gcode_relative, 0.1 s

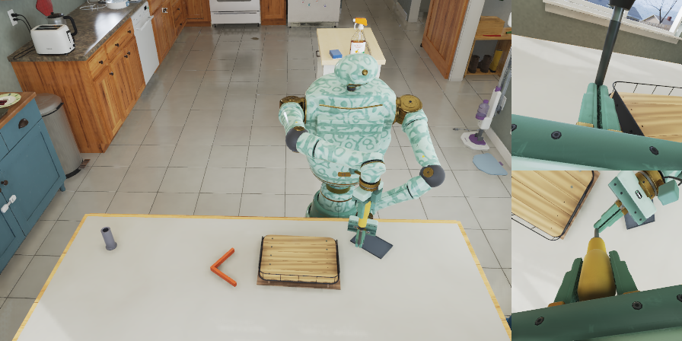R 541 20 289, 0 0 -100, -71 70 0, 34. L 530 22 112, 96 -26 -6, -26 -97 0, 2. Base. Camera 1642 -248 1305, -79 -8 -60, -7 100 -4

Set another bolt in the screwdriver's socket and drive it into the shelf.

T1 G91 G1 X-0.1 Y-0.1 Z0.8 A0.0 B0.0 C0.0 S0.3
T2 G91 G1 X0.0 Y0.0 Z0.0 A0.0 B0.0 C0.0 S2.9
